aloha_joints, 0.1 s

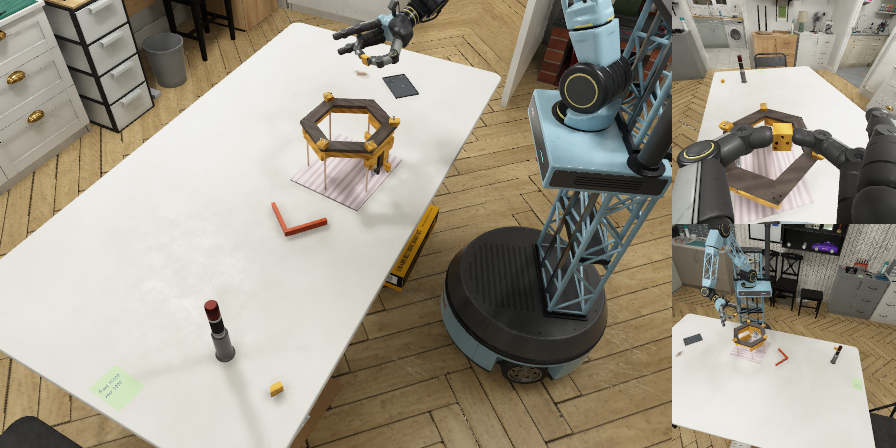R joints 43 26 12 122 83 64 -56, 680 -93 353, 61 71 -35, 76 -65 2, 20, tips 0 -25 157, 30 110 168, 0 19 161, -30 111 168. Torso joints 505. Base. Camera 581 1306 1154, 9 -67 -73, -99 -13 0
[0.749, 0.456, 0.210, 2.134, 1.446, 1.118, -0.980, 0.13, 0.000, -0.025, 0.157, 0.030, 0.110, 0.168, 0.000, 0.019, 0.161, -0.030, 0.111, 0.168, 0.505, 0.000, 0.000, 0.000]

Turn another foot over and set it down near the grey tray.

[0.760, 0.592, 0.162, 2.135, 1.527, 1.281, -1.149, 0.03, 0.000, -0.023, 0.157, 0.030, 0.110, 0.168, 0.000, 0.015, 0.159, -0.030, 0.110, 0.168, 0.504, 0.000, 0.000, 0.000]
